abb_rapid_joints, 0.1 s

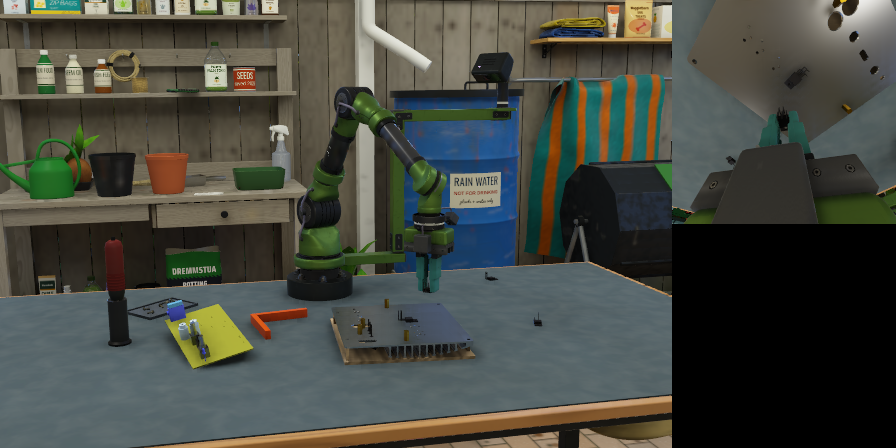R joints -25 24 -2 102 -16 63 47, 383 169 106, 0 0 -100, -65 -76 0, 16. Camera 1863 -316 510, -97 19 -17, 19 98 -1
MoveAbsJ [-25.2,24.4,-1.9,102.2,-15.8,62.5,46.6], vmax, fine, tool0;
g_MoveTo 15.8;

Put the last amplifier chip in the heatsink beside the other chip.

MoveAbsJ [-25.4,25.5,-4.4,100.9,-15.1,62.7,53.6], vmax, fine, tool0;
g_MoveTo 11.9;
